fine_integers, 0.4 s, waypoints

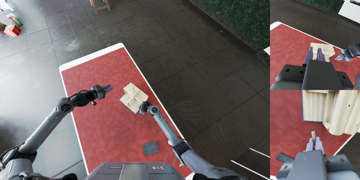R 351 -82 137, 0 -1 -100, 90 -44 1, 11. L 481 189 422, 60 -60 -53, -71 -71 0, 17. Base. Head 0 69. Camera 216 0 1047, 36 0 -93, 0 -100 0
35068,-8247,13700,26592,16565,8,1074,48060,18932,42185,22760,-9405,12588,1708,0,0,0,-11,11997

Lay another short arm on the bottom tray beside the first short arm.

43020,-7557,18259,23818,20437,-60,745,48066,18939,42191,22756,-9408,12582,1707,0,-1,0,8,11994
